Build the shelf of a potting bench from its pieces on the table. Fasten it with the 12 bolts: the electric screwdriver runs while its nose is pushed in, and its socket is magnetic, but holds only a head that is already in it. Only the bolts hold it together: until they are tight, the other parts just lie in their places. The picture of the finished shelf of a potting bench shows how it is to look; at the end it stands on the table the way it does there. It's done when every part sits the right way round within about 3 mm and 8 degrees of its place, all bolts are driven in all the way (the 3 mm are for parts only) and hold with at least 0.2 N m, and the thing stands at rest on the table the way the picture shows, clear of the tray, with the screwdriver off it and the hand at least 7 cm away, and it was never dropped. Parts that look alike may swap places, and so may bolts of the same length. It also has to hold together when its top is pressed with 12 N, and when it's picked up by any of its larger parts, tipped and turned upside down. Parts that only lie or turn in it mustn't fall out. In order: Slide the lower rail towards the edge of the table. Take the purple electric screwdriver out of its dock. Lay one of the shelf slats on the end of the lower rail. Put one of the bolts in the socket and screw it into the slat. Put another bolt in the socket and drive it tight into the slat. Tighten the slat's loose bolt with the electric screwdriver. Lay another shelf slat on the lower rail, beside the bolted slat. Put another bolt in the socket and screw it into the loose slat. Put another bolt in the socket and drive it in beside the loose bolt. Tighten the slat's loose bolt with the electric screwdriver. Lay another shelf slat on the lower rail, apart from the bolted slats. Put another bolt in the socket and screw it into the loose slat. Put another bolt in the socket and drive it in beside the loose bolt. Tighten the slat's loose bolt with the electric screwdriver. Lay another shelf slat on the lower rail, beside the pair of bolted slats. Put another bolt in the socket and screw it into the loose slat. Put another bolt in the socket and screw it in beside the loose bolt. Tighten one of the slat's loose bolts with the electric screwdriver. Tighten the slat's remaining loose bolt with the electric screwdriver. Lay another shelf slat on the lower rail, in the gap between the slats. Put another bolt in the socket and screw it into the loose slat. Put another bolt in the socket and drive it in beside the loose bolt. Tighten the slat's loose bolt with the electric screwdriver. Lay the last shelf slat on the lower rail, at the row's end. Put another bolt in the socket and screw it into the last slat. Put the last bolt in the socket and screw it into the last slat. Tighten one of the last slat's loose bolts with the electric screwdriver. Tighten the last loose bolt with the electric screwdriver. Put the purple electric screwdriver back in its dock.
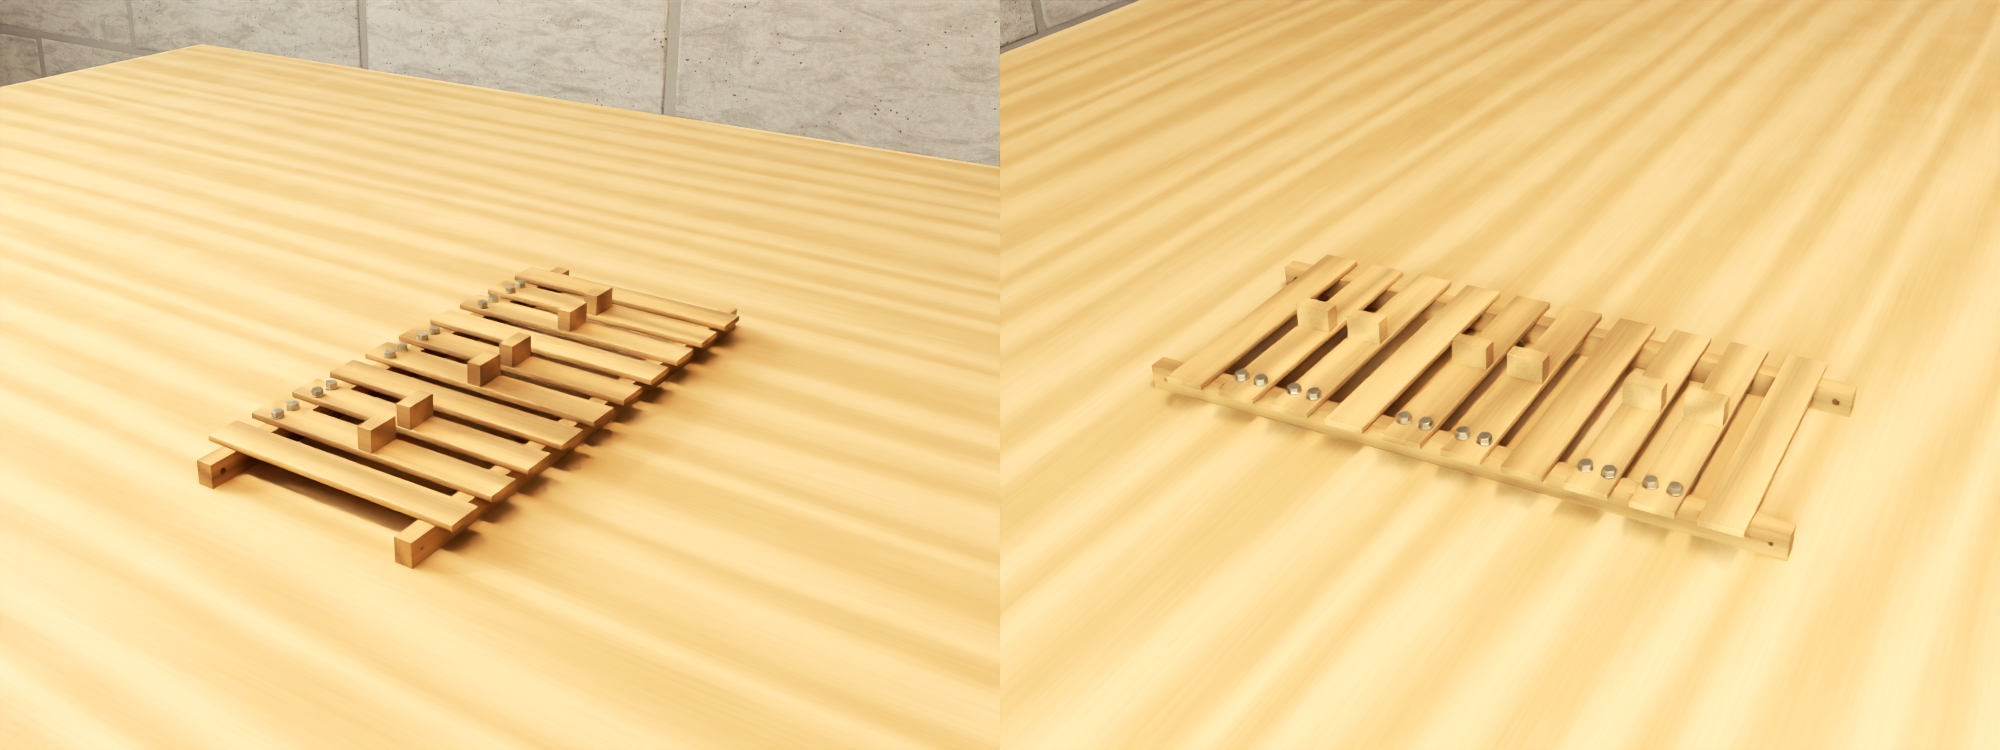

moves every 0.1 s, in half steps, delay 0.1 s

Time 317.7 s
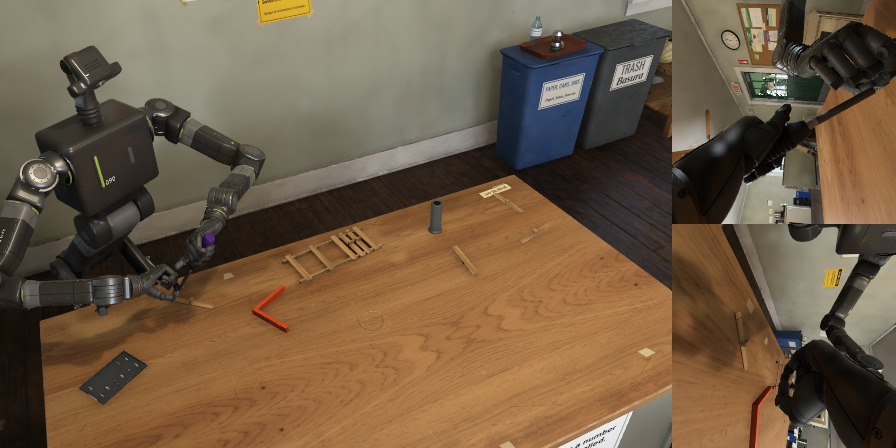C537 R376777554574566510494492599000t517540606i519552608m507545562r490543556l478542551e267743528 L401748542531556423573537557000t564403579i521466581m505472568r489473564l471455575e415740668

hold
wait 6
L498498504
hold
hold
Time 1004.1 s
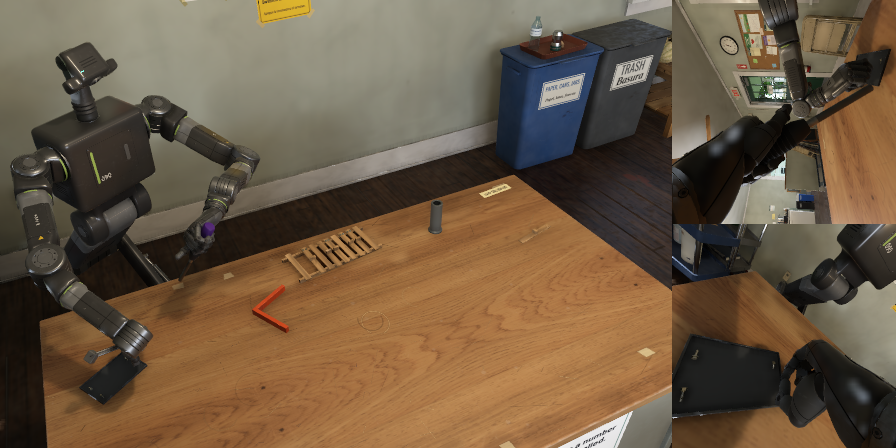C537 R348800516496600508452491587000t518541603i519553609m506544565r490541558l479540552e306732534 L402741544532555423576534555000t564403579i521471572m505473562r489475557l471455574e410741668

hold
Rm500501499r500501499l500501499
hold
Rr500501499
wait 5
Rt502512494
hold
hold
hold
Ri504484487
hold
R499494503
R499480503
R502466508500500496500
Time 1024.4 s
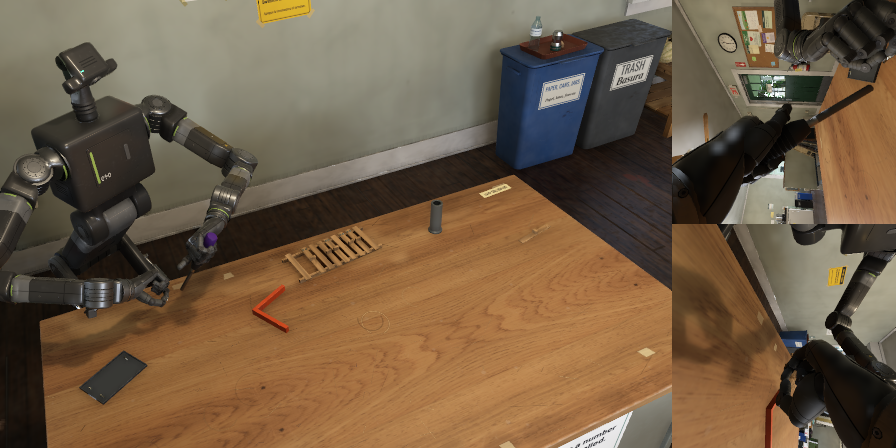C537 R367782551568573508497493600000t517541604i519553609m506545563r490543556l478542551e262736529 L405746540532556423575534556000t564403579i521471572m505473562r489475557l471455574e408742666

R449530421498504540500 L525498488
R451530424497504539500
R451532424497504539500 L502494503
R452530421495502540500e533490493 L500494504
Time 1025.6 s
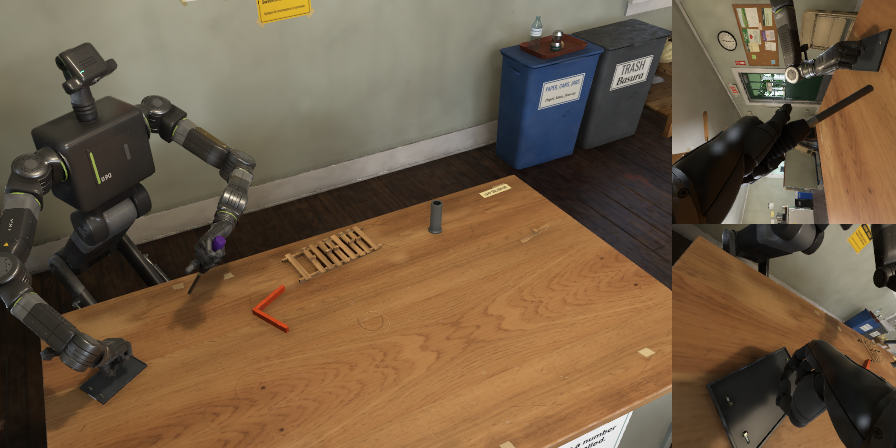C537 R338802506502600501506499600000t517541603i519553609m506545563r490543556l478542551e281732528 L409746537532556423575534556000t564403579i521471572m505473562r489475557l471455574e407741662

R497518499498500504500
R498518504
R498514504
hold
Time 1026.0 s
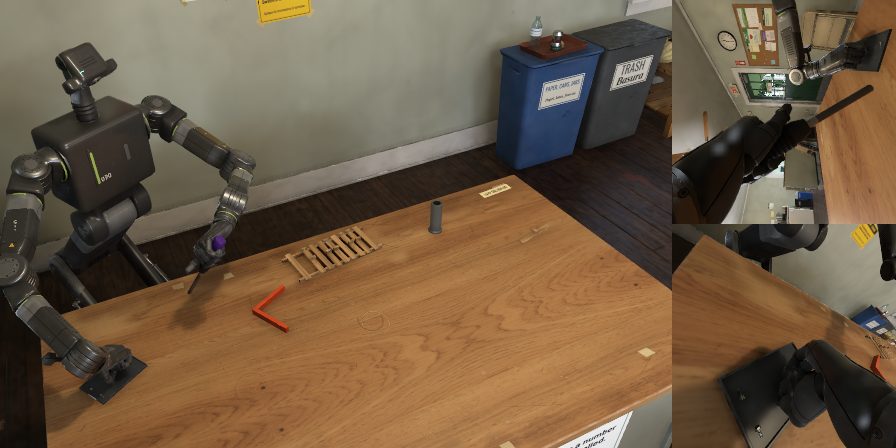C537 R337806505500600500506500600000t517541603i519553609m506545563r490543556l478542551e285734529 L409746537532555423575534556000t564403579i521471572m505473562r489475557l471455574e407741662

hold
hold
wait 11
Rt501506498i502490493 L497494506
Rt500501500i500499500 L491488512
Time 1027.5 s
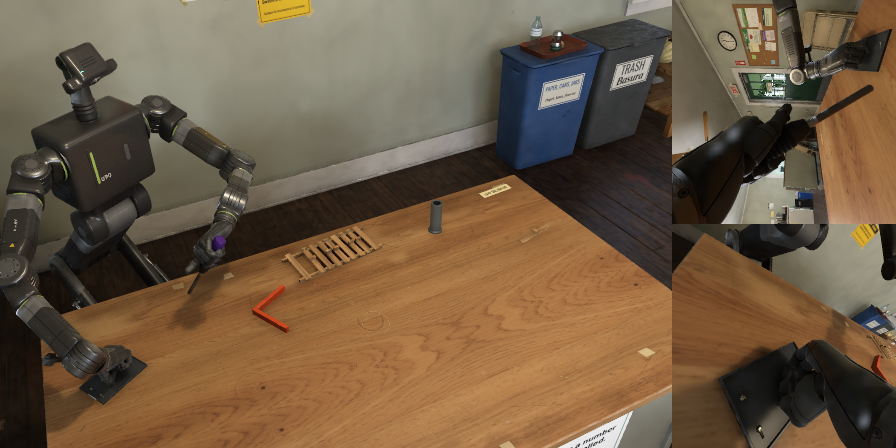C537 R337806505500600500506500600000t517541603i519553608m506545563r490543556l478542551e285734529 L409746537532555423575534556000t564403579i521471572m505473562r489475557l471455574e407741662

Rt500499500i500501500 L480480521
Rt500498500i500502500 L469470530
R499494503t500497501i500502500 L464470533
R498480504t500497501i500503500e494486494 L471474530499500503500
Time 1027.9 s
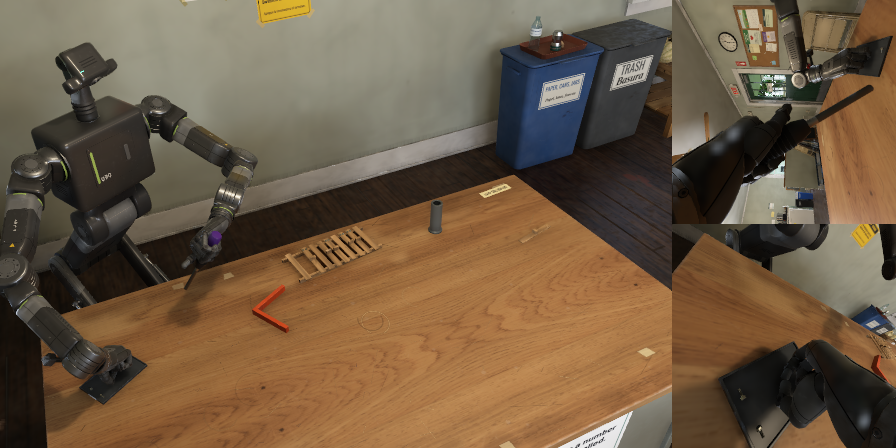C537 R337806505500600500506500600000t517540603i519554608m506545563r490543556l478542551e285734529 L406744540532555423575534556000t564403579i521471572m505473562r489475557l471455574e409740665

R498468501499504498500t500496501i499504500m500500501r500500501 L481482523
R505466497497510495500i499505500m500499505r500497503l500499501
R512474493495518491500t500498501m500500506r500498506l501498505
R518482487493528488500t501499502m500500506r500499504l500498504
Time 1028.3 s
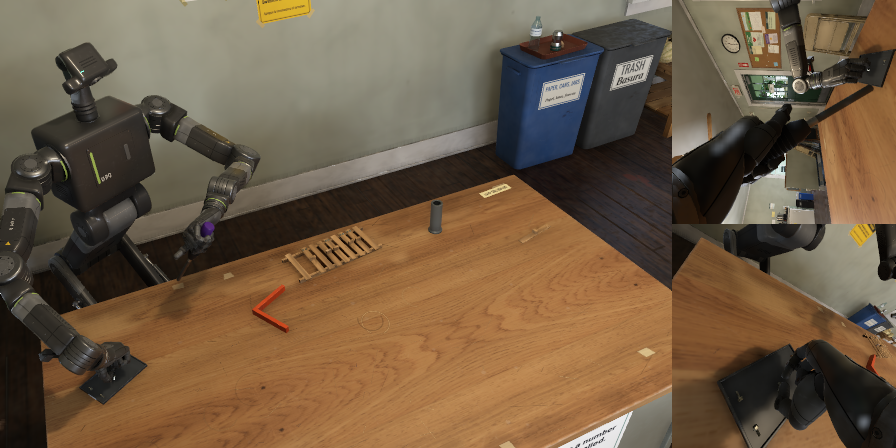C537 R337802505501600499509501600001t517536604i518559608m506544564r490542557l478541551e282731527 L401740544532555423575535556000t564403579i521471572m505473562r489475557l471455574e410740669

R518488480490534487500i500500499m500500506r500500503 L498496504
R521492476489536485500t501499501m500500502r500500502l501498503 L498496504
R521492476488534484500m500500502l501499503
R518494480488534484500m500500502r500500502
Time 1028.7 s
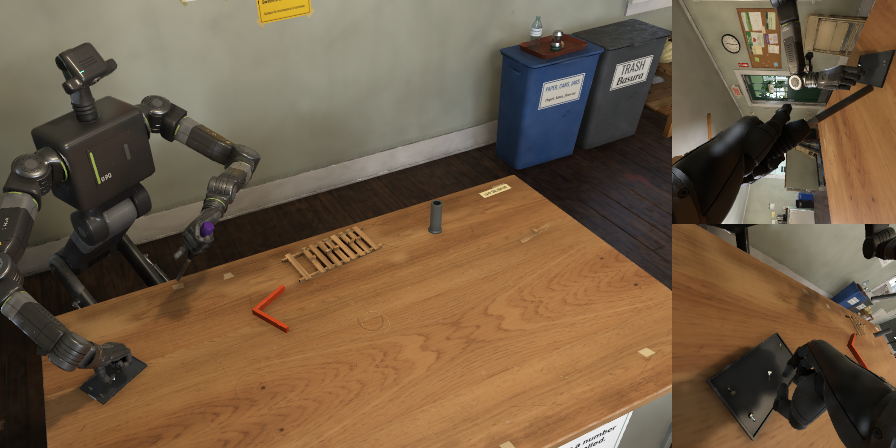C537 R341800501508599492530505595003t517535606i518560608m506544572r490540562l478539556e276731527 L401740544532555423575535556000t564403579i521471572m505473562r489475557l471455574e410740669

R517492478488536484500m500499503r500500502
R517492478491536484500m500500502r500500502l500500501
R520492479491534484500m500500501r500500502l500500501
R524494481488534484500
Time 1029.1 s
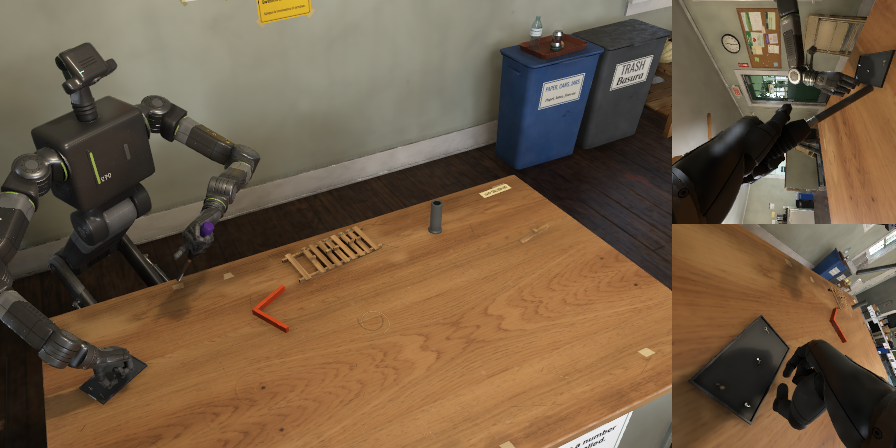C537 R345799496515597483552507585003t518534606i518560608m506543574r490540564l479538558e269731527 L401740544532555423575535556000t564403579i521471572m505473562r489475557l471455574e410740669

R527494482488536484500r500500501l500501501e475494501
R525494483488536484500
R524494481489534485500
R522494482489534485500
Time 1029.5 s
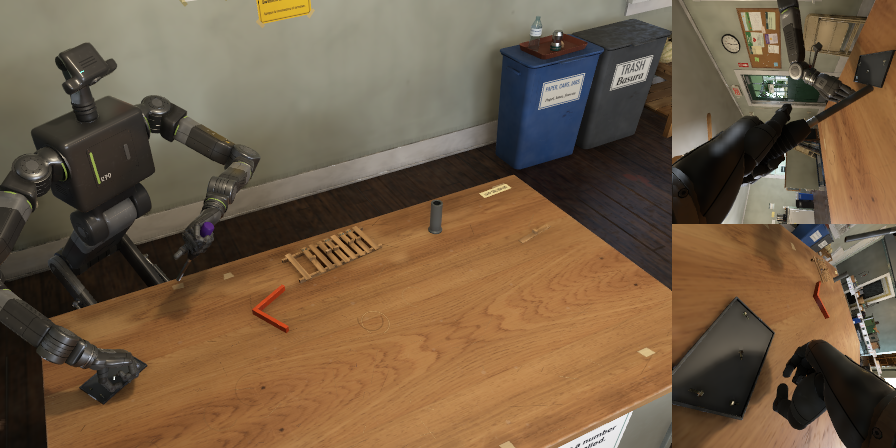C537 R350798491520594471572506569003t518534606i518560608m506544574r490540566l479539559e264730527 L401740544532555423575535556000t564403579i521471572m505473562r489475557l471455574e410740669

R524494481489534485500
R524494481489534485500
R520496483490530487500
R516496488491522489500
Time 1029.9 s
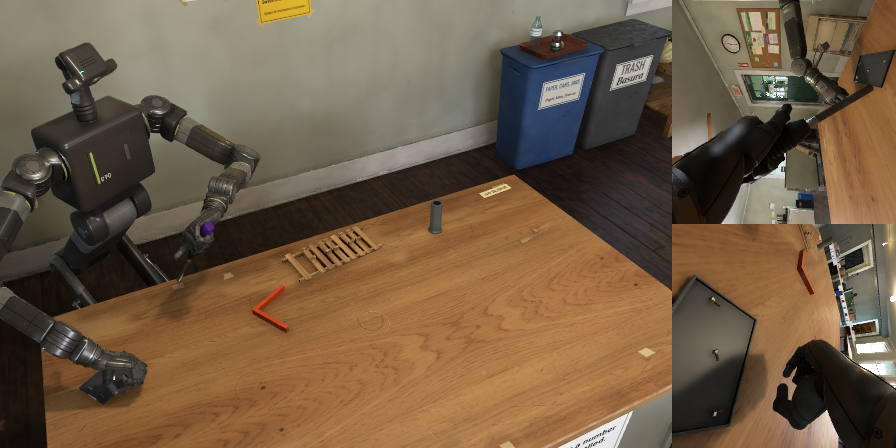C537 R355797486520590461586503550003t518534606i518560608m506544574r490540566l479539559e262730528 L401740544532555423575535556000t564403579i521471572m505473562r489475557l471455574e410740669

R509496495494514494500
R503496498
hold
R499498503499500498500
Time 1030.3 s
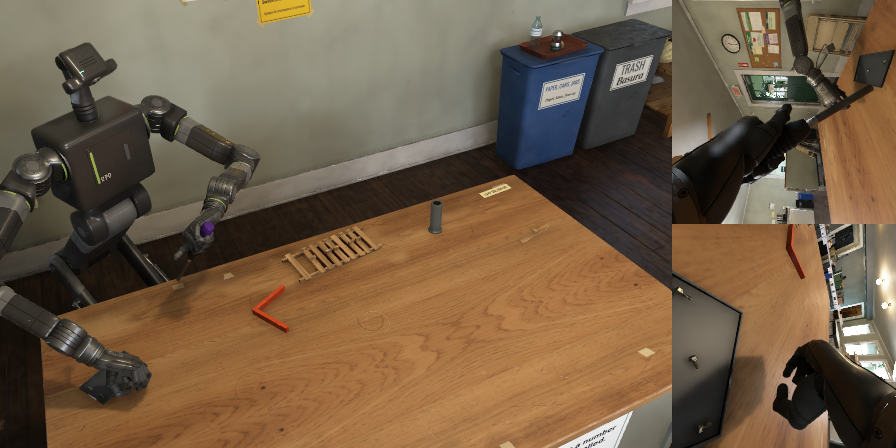C537 R357797484520587455592500540003t518534606i518560608m506544574r490540566l479539559e261730528 L401740544532555423575535556000t564403579i521471572m505473562r489475557l471455574e410740669

hold
hold
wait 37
R499496503
R498490504504504502500
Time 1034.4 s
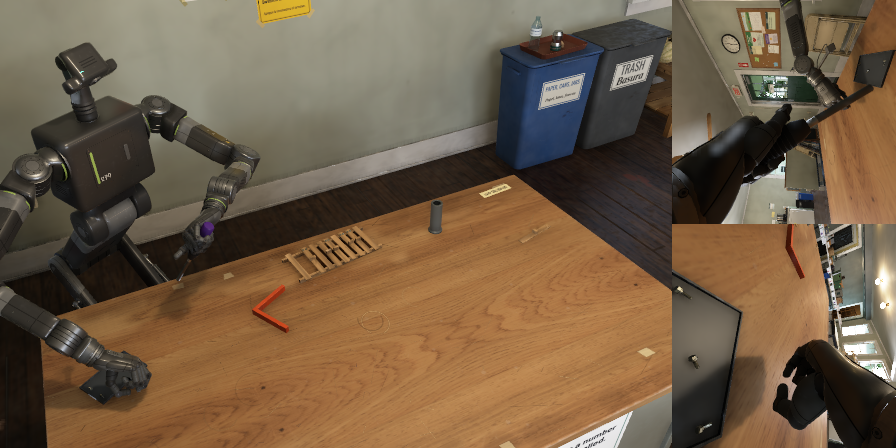C537 R357797484520587455592500540003t518534606i518560608m506544574r490540566l479539559e261730528 L401740544532555423575535556000t564403579i521471572m505473562r489475557l471455574e410740669

R495480503509508504500
R495470503517514506500
R496462505524520509500
R494458506528522512500
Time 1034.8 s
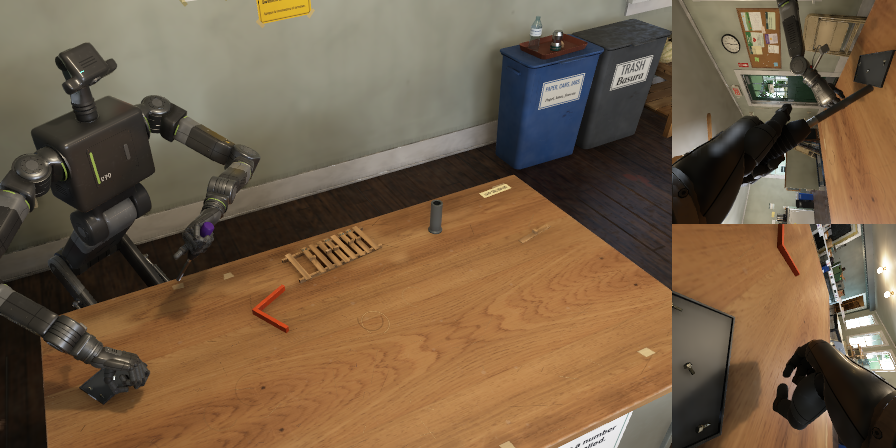C537 R356794484515591461594499534003t518534606i518560608m506544574r490540566l479539559e261728527 L401740544532555423575535556000t564403579i521471572m505473562r489475557l471455574e410740669

R494454506529524511500
R492456507529526511500
R492456507530526512500
R490460506529526513500e517478493
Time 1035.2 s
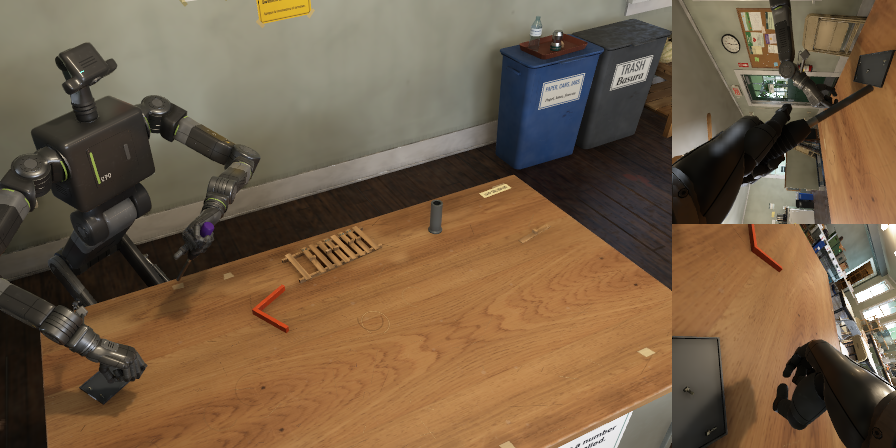C537 R354786486502598479598502517003t518534606i518560608m506544574r490540566l479539559e263724526 L401740544532555423575535556000t564403579i521471572m505473562r489475557l471455574e410740669

R490462506528526512500
R491464508526528513500
R493464508524528514500
R493468508522530515500
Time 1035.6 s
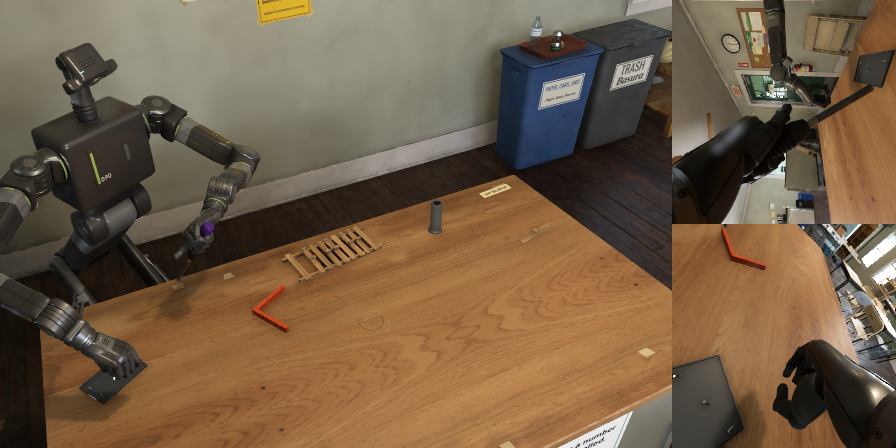C537 R352780488491600498600509500003t518534606i518560608m506544574r490540566l479539559e266721525 L401740544532555423575535556000t564403579i521471572m505473562r489475557l471455574e410740668

R491472508522530515500
R491474508522530515500
R492476509521530516500
R493476508519532517500
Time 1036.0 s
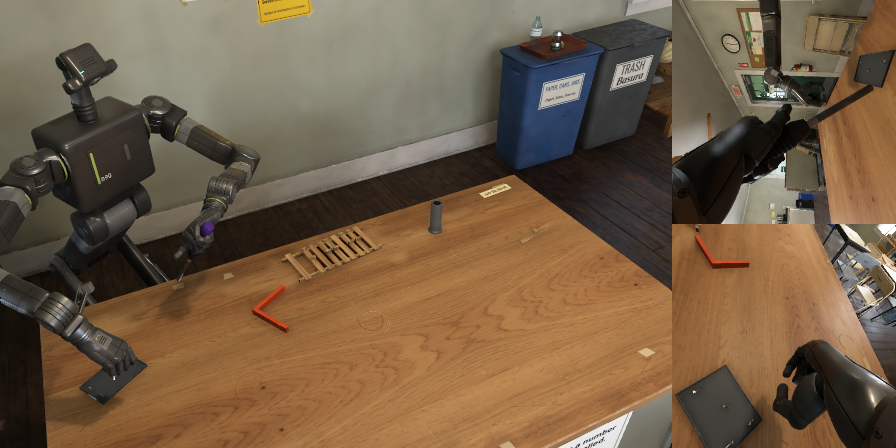C537 R350774489483597516596520482003t518534606i518560608m506544574r490540566l479539559e269718524 L401740544532555423575535556000t564403579i521471572m505473562r489475557l471455574e410740669

R493478508517532518500
R492480507517532518500
R492484509515532517500
R492484509513534518500
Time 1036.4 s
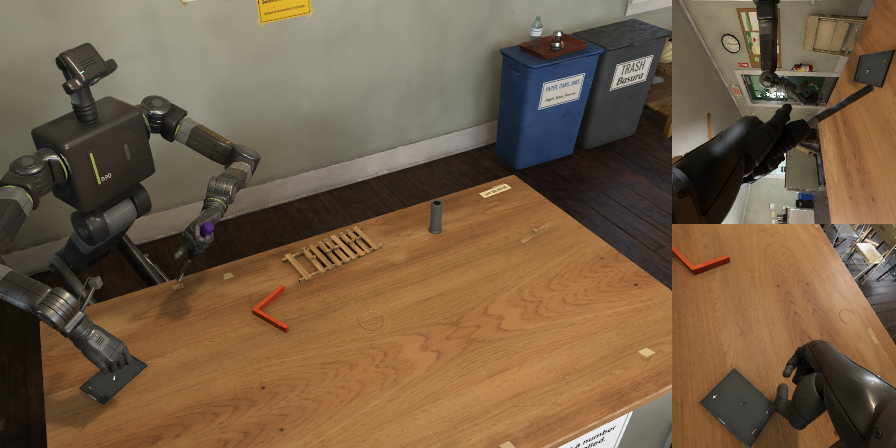C537 R349771491477592532587534465003t518534606i518560608m506544574r490540566l479539559e272716524 L401740544532555423575535556000t564403579i521471572m505473562r489475557l471455574e410740669

R492484509513534518500e513484499
R491486508511536519500 Le502492499
R489490509510534517500
R490494510508534518500
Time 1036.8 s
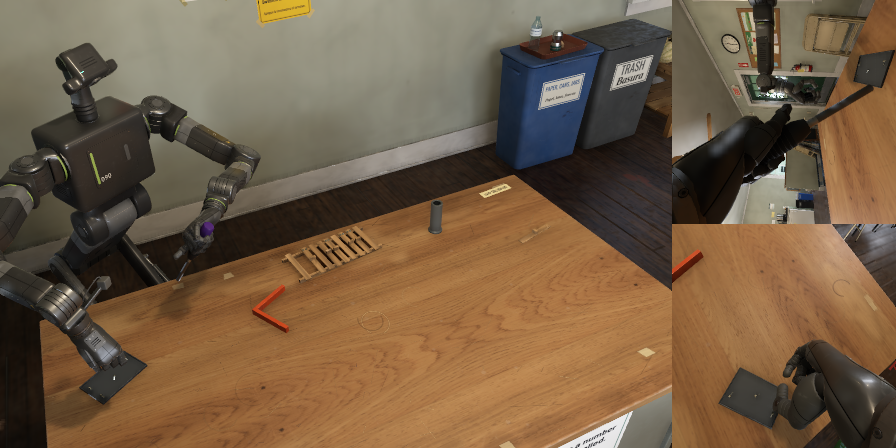C537 R347768493476586545572547449003t518534606i518560608m506544574r490540566l479539559e274713523 L401740544532555423575535556000t564403579i521471572m505473562r489475557l471455574e410740669

R489496509506536518500
R491496508506536518500
R489496509506536518500
R490498510503536517500
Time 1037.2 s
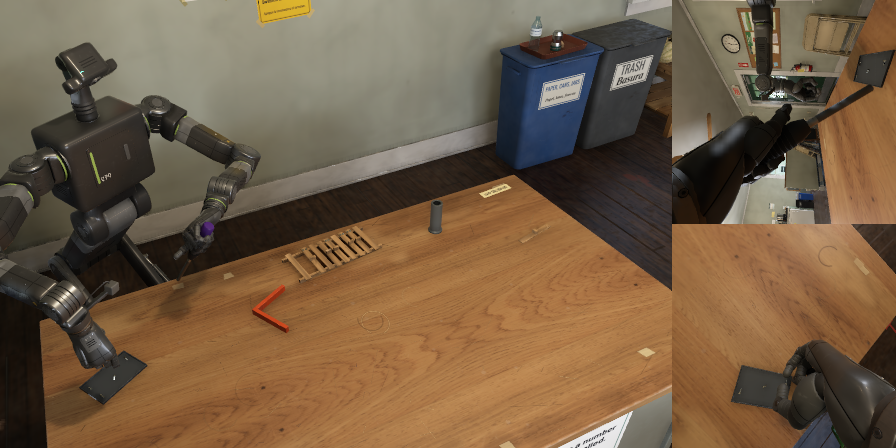C537 R345768495478580555552558437003t518534606i518560608m506544574r490540566l479539559e275712523 L401740544532555423575535556000t564403579i521471572m505473562r489475557l471455574e411740669

R490498510501536518500
R488500511501536518500
R488504511498536517500
R486506512497536518500
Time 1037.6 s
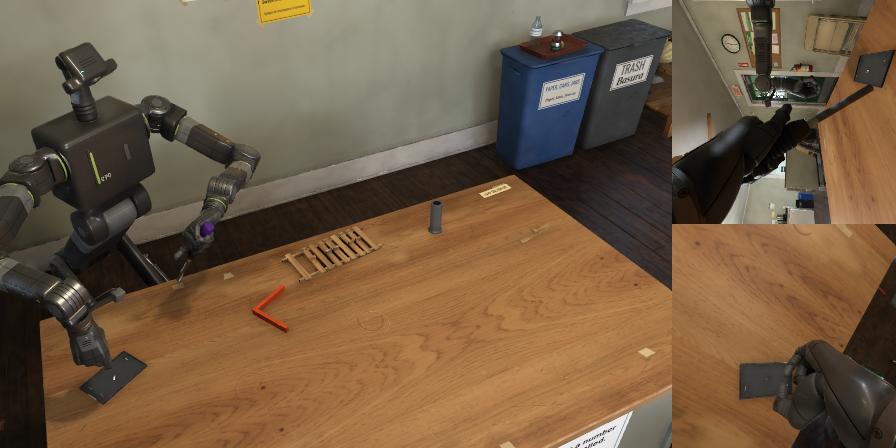C537 R343768497483577561527563427003t518534606i518560608m506544574r490540566l479539559e276712523 L401740544532555423575535556000t564403579i521471572m505473562r489475557l471455574e411740669

R486508512497536518500
R488506511496536516500
R488508511494536517500
R488510511493536516500
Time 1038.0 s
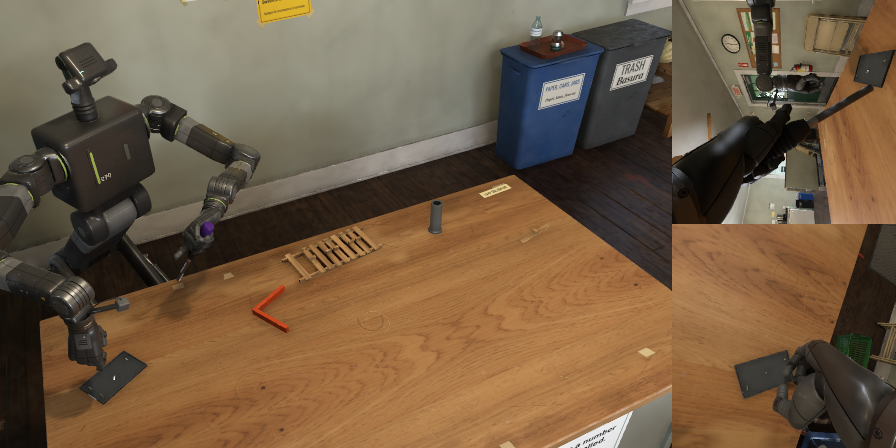C537 R341770499490577562501563422003t518534606i518560608m506544574r490540566l479539559e275712523 L401740544532555423575535556000t564403579i521471572m505473562r489475557l471455574e411740669

R488514511493536516500
R488516511490536515500e503498501
R488518511488536516500
R490518510487536514500
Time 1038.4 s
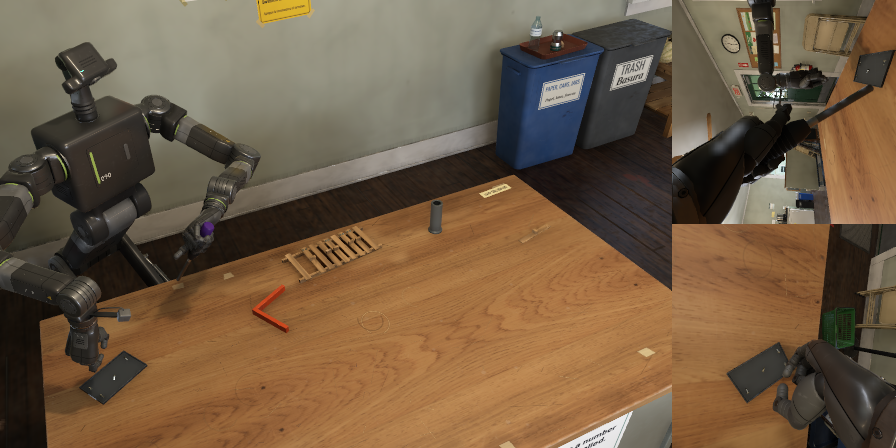C537 R339773500496580560475557422003t518534606i518560608m506544574r490540566l479539559e275712523 L401740544532555423575535556000t564403579i521471572m505473562r489475557l471455574e411739669

R490520510487534514500
R490518510485534514500
R489518513485534514500
R490522515483534515500
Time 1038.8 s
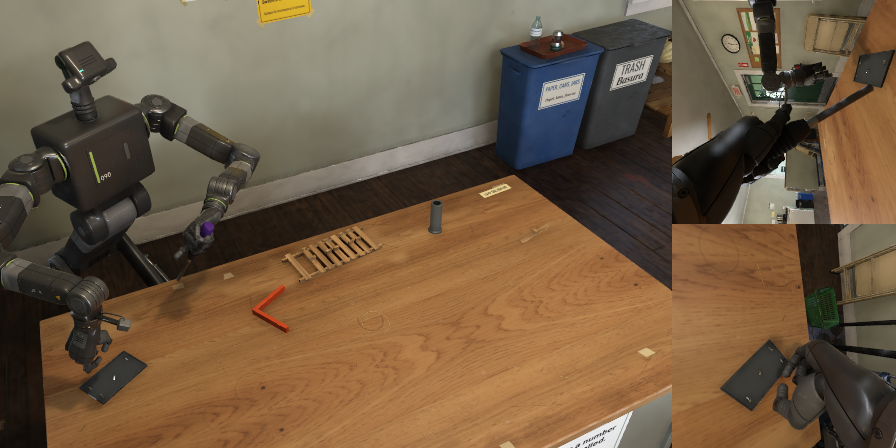C537 R338778501502586552451546426003t518534606i518560608m506544574r490540566l479539559e276713524 L401740544532555423575535556000t564403579i521471572m505473562r489475557l471455574e410739669

R491524517482534513500
R491526517482534513500
R490526515481534511500
R489528513479534512500e512506500
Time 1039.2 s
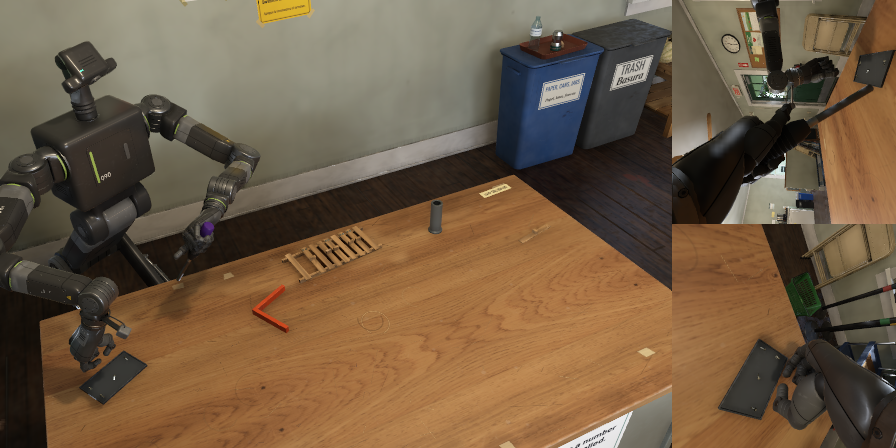C537 R336784504505591540431533435003t518534606i518560608m506544574r490540566l479539559e277715524 L401740544532555423575535556000t564403579i521471572m505473562r489475557l471455574e410739669

R489528513478532510500
R492530514477532509500
R492532514476532510500
R492536514476532510500
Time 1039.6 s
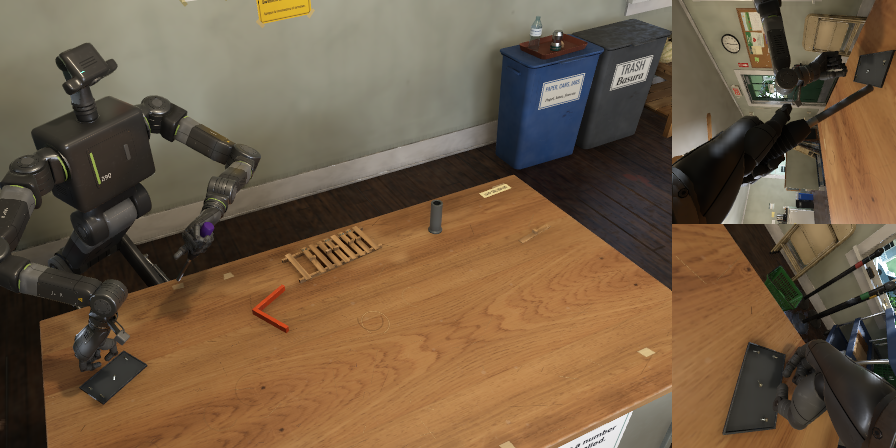C537 R335790505506597525416518449003t518534606i518560608m506544574r490540566l479539559e279717524 L401740544532555423575535556000t564403579i521471572m505473562r489475557l471455574e411740669

R494534513476532510500
R494532513476530510500
R493530511478528510500
R494524510483522507500
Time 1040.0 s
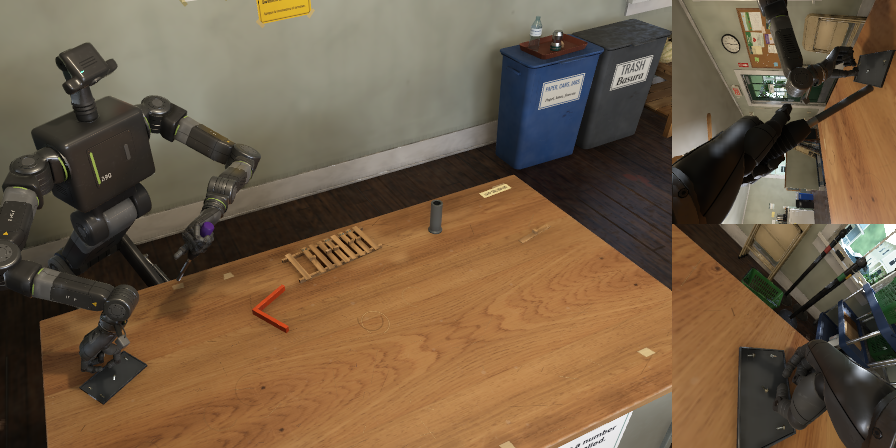C537 R333798507503600508406505465003t518534606i518560608m506544574r490540566l479539559e283721525 L401740544532555423575535556000t564403579i521471572m505473562r489475557l471455574e411740669

R496518509487518505500
R497508506
hold
hold
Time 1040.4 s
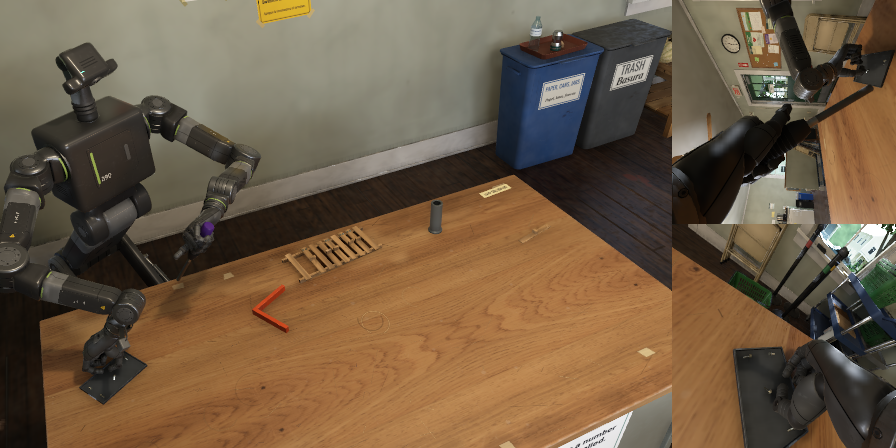C537 R332801507500600500403500475003t518534606i518560608m506544574r490540566l479539559e286724526 L401740544532555423575535556000t564403579i521471572m505473562r489475557l471455574e411740669

R499496503
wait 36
R501500502
R509504499
R514510496
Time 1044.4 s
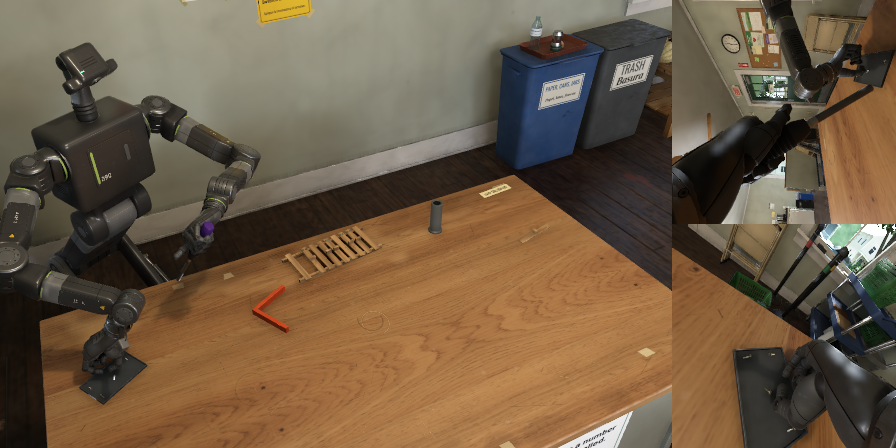C537 R332801507500600500403500475003t518534606i518560608m506544574r490540566l479539559e286724526 L401740544532555423575535556000t564403579i521471572m505473562r489475557l471455574e411740669

R519512496500498500500
R517514497
R512514497
R507512500
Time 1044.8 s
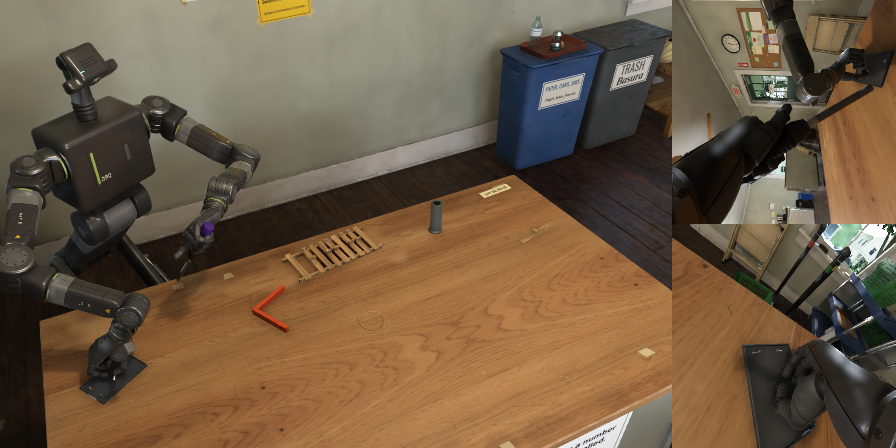C537 R336804506500600501403500474003t518534606i518560608m506544574r490540566l479539559e290726527 L401740544532555423575535556000t564403579i521471572m505473562r489475557l471455574e411740669

R503510501
R500508504
R499504503
hold
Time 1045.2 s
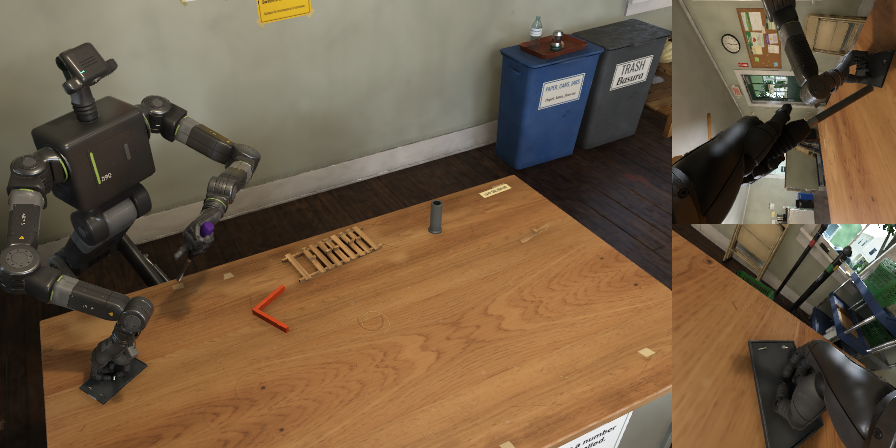C537 R336807506500600500403500474003t518534606i518560607m506544574r490540566l479539559e292727528 L401740544532555423575535556000t564403579i521471572m505473562r489475557l471455574e411740669

hold
Ri500500501
Rt500504500i500496501
hold
hold
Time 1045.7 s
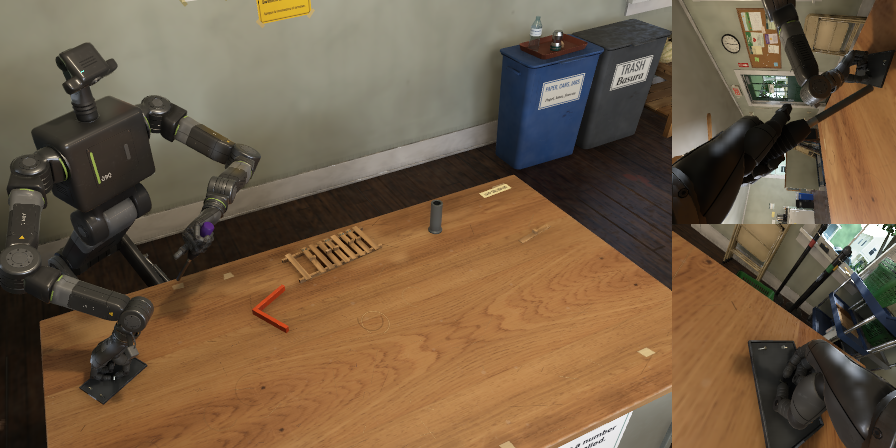C537 R336807506500600500403500474000t518536606i518558607m506544574r490540566l479539559e292727528 L401740544532555423575535556000t564403579i521471572m505473562r489475557l471455574e411740668

Rt500502500i501496501
hold
Rt500501500i500496501
R502498503t500503501i500497501
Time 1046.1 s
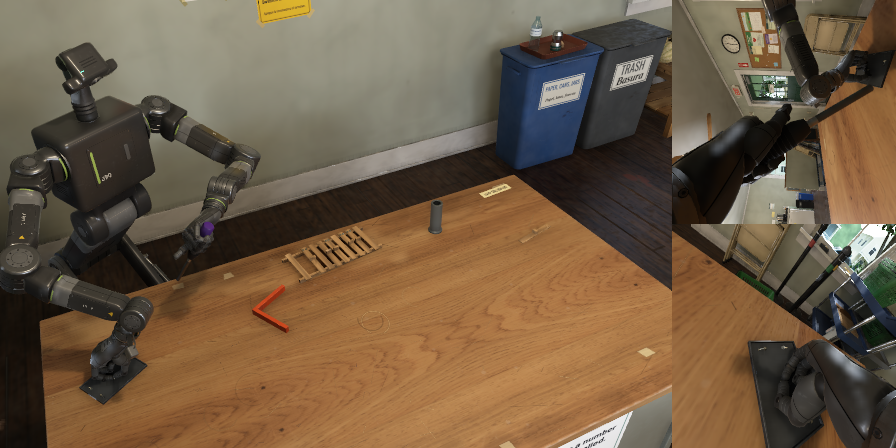C537 R336807506500600500403500474000t518539606i519554607m506544574r490540566l479539559e292727528 L401740544532555423575535556000t564403579i521471572m505473562r489475557l471455574e411740668

R500490504t500503500
R500482504t500503498i500498499
R499474503i500497497m500500498r500500498l500500498e497482495
R499472503t500504497i501494496m500500497r500500497
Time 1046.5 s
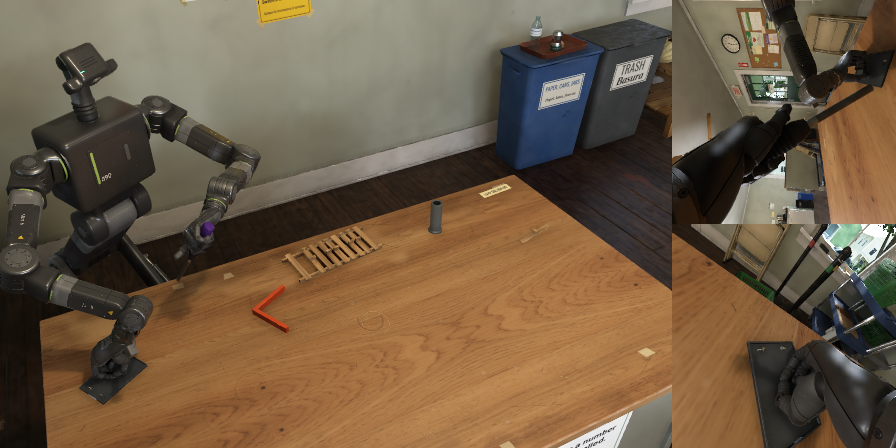C537 R337805506500600500403500474000t518540606i519553608m506544574r490540566l479539559e291727527 L401740544532555423575535556000t564403579i521471572m505473562r489475557l471455574e411740669

R498474504t500505498m500500497l500500497
R498480504i501493497m500500497r500501498
Rt501507497r500501498l500501498
Ri502493495m500500498
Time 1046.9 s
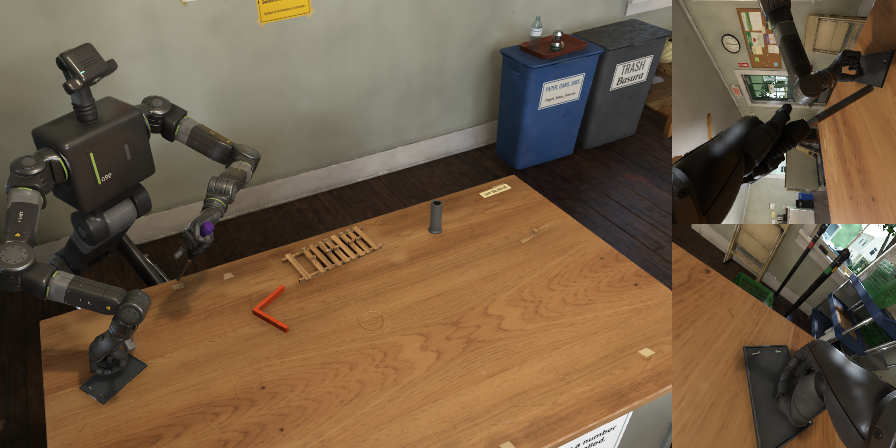C537 R336801506500600500403500474000t518540606i519552608m507544570r490541563l478539556e290724526 L401740544532555423575535556000t564403579i521471572m505473562r489475557l471455574e411740669

Rt501508496i502492495r500500498
Rt501509495i502491494m500500498l501500499
hold
Rt502510494i499491494
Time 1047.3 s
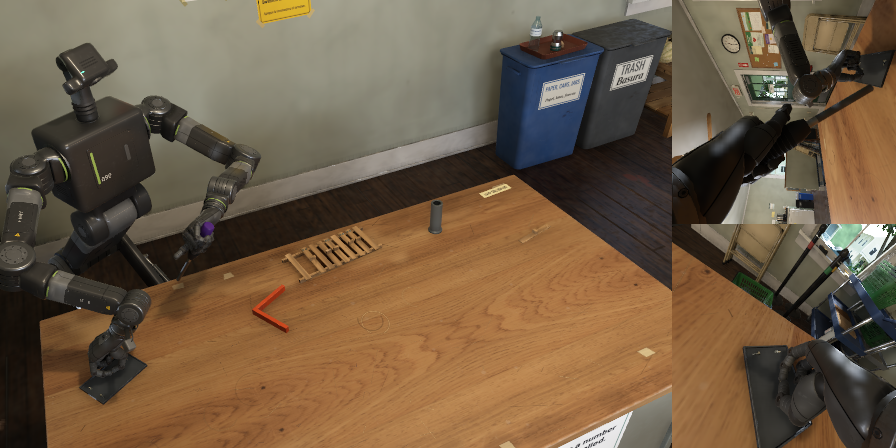C537 R336801506500600501403500474000t517540607i521552608m507544568r490541561l479540555e290724526 L401740544532555423575535556000t564403579i521471572m505473562r489475557l471455574e411740669

Ri502490492m500500499r500501499l500500499
Rt502511494i502489492
Rt502511493m500500499r500501498l500501499
Rt502512493i502488491m500500499
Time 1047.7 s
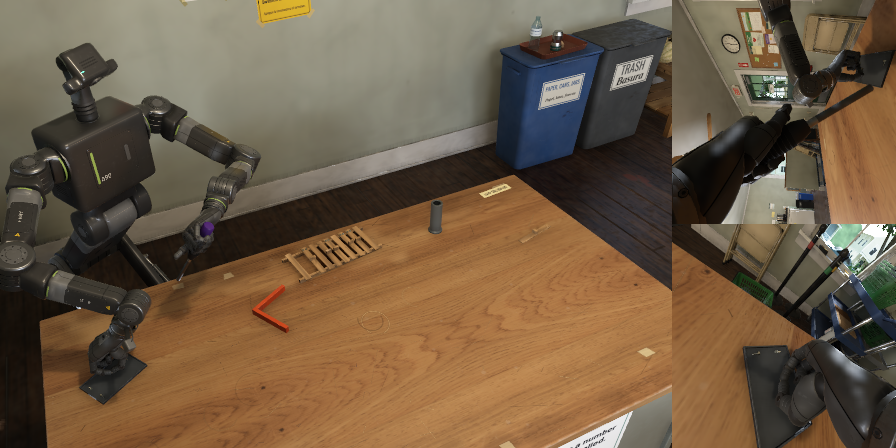C537 R336801506500600501403500474000t517540606i520552609m507544567r490542560l479540554e290724526 L401740544532555423575535556000t564403579i521471572m505473562r489475557l471455574e411740669

hold
Rt502513492i502487490m500501499l500500499
Rm500501499r500500499
Rt503514491i503486489m500501498
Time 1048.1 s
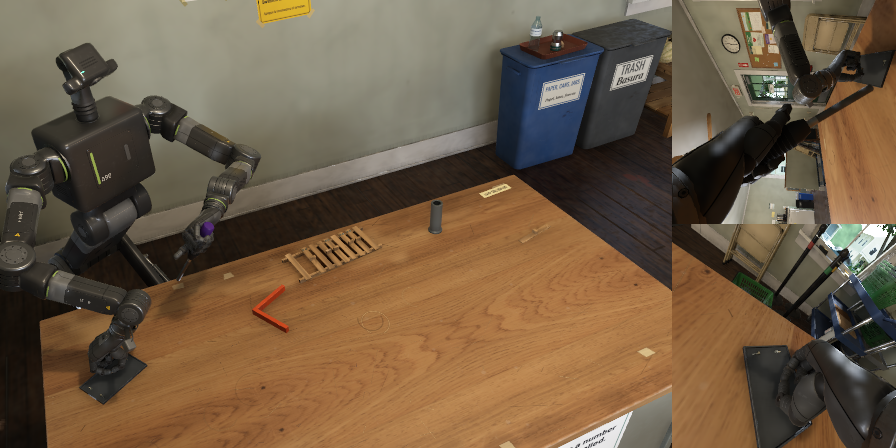C537 R336801506500600500403500474000t517540606i519552608m507545566r490542558l478541553e290724526 L401740544532555423575535556000t564403579i521471572m505473562r489475557l471455574e411740669

Rt503515491
Ri503485488r499501499l500501499
Rt503516490m500500499
Ri503484487r500501499
Rr500500499
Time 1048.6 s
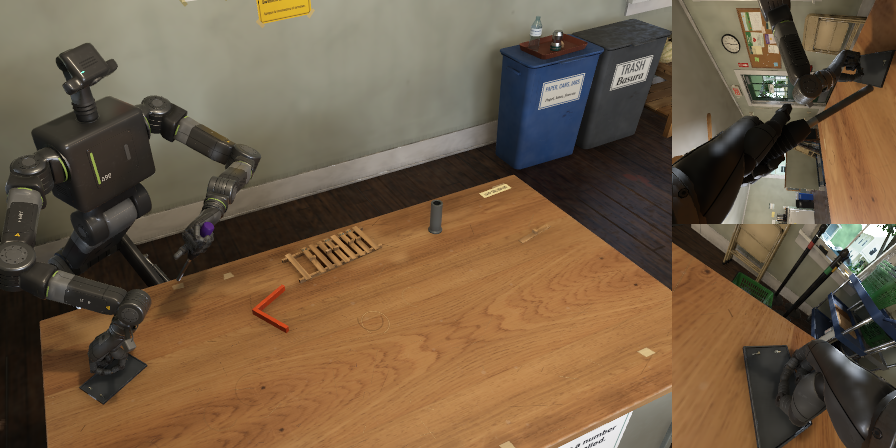C537 R336801506500600500403500474000t517540606i519552608m507545564r490543557l478542552e290724526 L401740544532555423575535556000t564403579i521471572m505473562r489475557l471455574e411740669

Rm500500499l500500499
hold
hold
hold
hold
Rr500501499
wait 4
R501496502
R501482502i504484486
R501466502500498500500
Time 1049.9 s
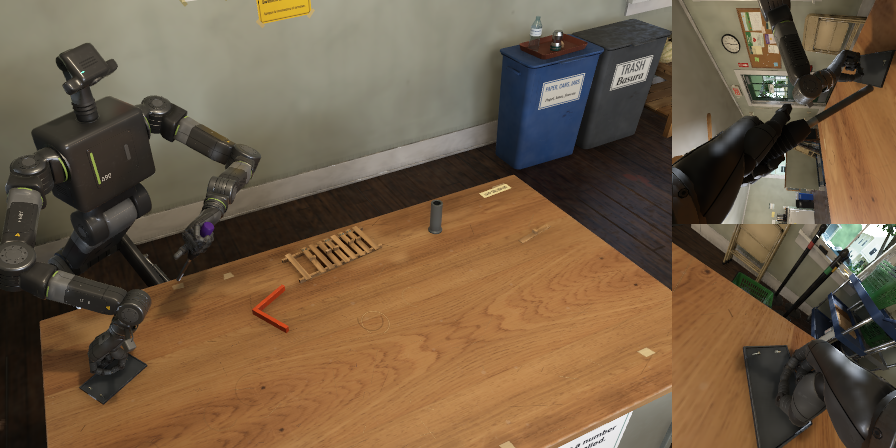C537 R336801506500600500403500474000t517540606i519552608m507545563r490543556l478542551e290724526 L401740544532555423575535556000t564403579i521471572m505473562r489475557l471455574e411740669

R502464503508490498500
R505476509516480495500t504516490
R508486509522474494500
R509490511527470494500
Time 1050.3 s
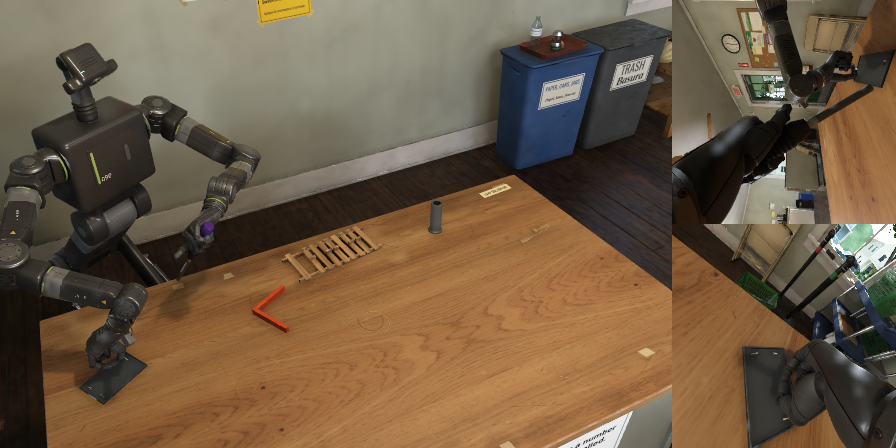C537 R337795507501600507406504466000t517540606i519552608m507545563r490543556l478542551e288721526 L401740544532555423575535556000t564403579i521471572m505473562r489475557l471455574e411740669

R509492511528470493500
R509492511528468493500
R509492511527468494500
R508492514527468494500
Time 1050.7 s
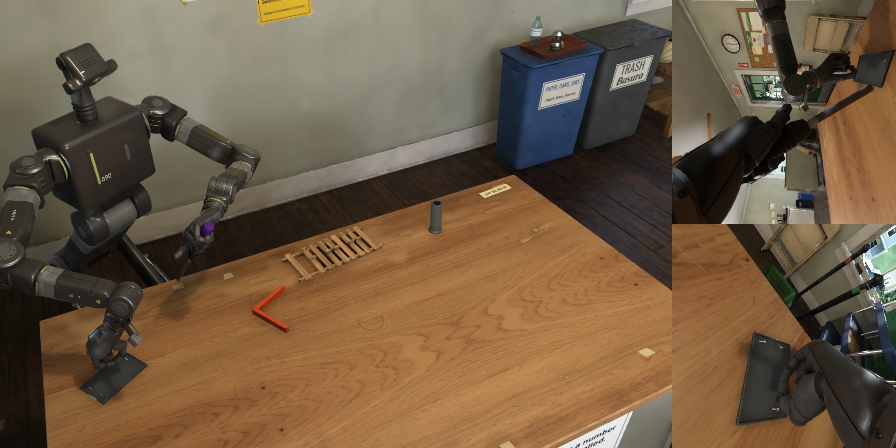C537 R339794509502596527416516449000t517540606i519552608m507545563r490543556l478542551e286720525 L401740544532555423575535556000t564403579i521471572m505473562r489475557l471455574e411740669

R508494514527470494500
R509496511527470494500
R510496510525470492500
R511494512525468492500e507494500
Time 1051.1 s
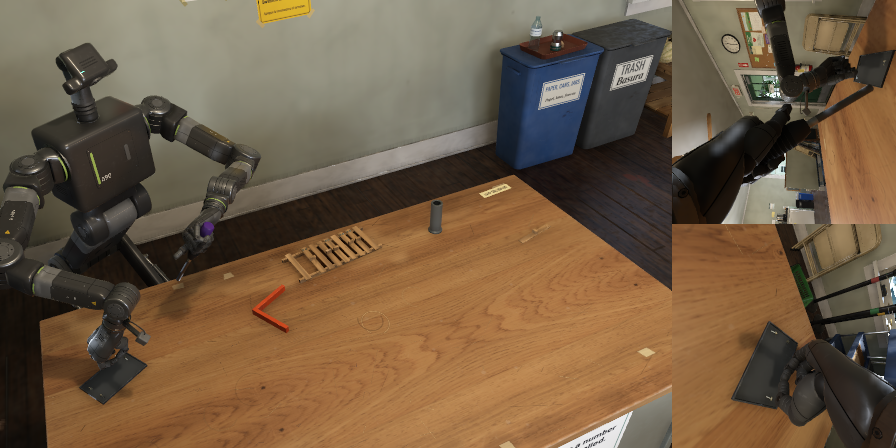C537 R341793512499590544429530436000t518540606i519552608m507545563r490543556l478542551e286720525 L401740544532555423575535556000t564403579i521471572m505473562r489475557l471455574e411740669

R511494512524468490500
R512494514524468490500t503516491
R510494513523468491500
R508494514522468490500i504483486
